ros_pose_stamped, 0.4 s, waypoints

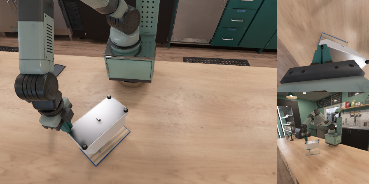R 478 -177 216, 0 -1 -100, -100 10 0, 7. Camera 726 97 756, -62 -5 -78, -8 100 1
pose: {position: {x: 0.4782, y: -0.1773, z: 0.2162}, orientation: {x: 0.672, y: -0.741, z: 0.003, w: 0.004}}
gripper: {position: 0.0071}

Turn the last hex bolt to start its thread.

pose: {position: {x: 0.4782, y: -0.1768, z: 0.2142}, orientation: {x: 0.897, y: -0.442, z: -0.001, w: 0.002}}
gripper: {position: 0.0058}
